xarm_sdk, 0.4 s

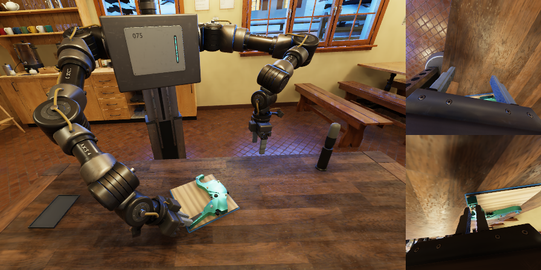R 558 -36 50, -16 61 -77, -97 -26 0, 13. L 389 335 142, 0 0 -100, 97 -26 0, 80. Base. Camera 938 -85 572, -83 26 -49, 33 94 -5
right.set_servo_cartesian([558.3, -35.5, 49.6, -179.7, 39.5, -74.7])
right.set_gripper_position(102)
left.set_servo_cartesian([389.4, 335.2, 141.7, -179.9, 0.1, 75.2])
left.set_gripper_position(619)
base.move(0.0, 0.0, 0.0)

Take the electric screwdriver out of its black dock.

right.set_servo_cartesian([561.3, -48.1, 83.8, -179.7, 39.5, -74.7])
right.set_gripper_position(156)
left.set_servo_cartesian([389.3, 334.8, 141.8, -179.9, 0.1, 75.2])
